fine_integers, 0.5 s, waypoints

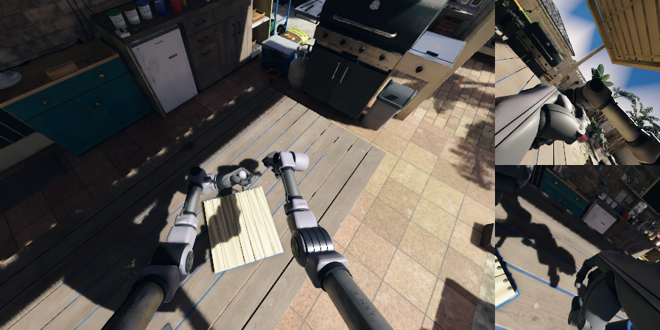R 658 -118 826, 0 1 -100, 80 61 0, 5, tips 15 32 108, 22 61 109, 5 44 74, -11 41 66, -27 37 59. L 513 -30 965, -55 -83 10, -84 54 -8, 0, tips 35 -63 103, 21 -37 69, 5 -36 68, -11 -33 63, -26 -33 57. Base. Head 0 60. Camera 227 0 1615, 50 0 -87, 0 -100 0
65821,-11790,82603,-13925,-28137,-76,541,1512,3177,10786,2212,6062,10916,500,4374,7370,-1135,4050,6582,-2701,3743,5936,51294,-3024,96470,6746,-13781,8628,0,3506,-6288,10338,2105,-3697,6892,500,-3611,6826,-1070,-3262,6257,-2611,-3292,5693,0,0,0,-15,10478

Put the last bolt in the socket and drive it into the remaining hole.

65834,-11802,82611,-13924,-28140,-74,533,1507,3186,10785,2190,6025,10907,500,4386,7345,-1137,4050,6592,-2722,3711,5866,51288,-3028,96465,6755,-13796,8620,0,3442,-6474,10207,1805,-4499,5598,1000,-4314,5825,-770,-4460,5458,-2454,-4159,4918,-1,-1,0,-20,10478
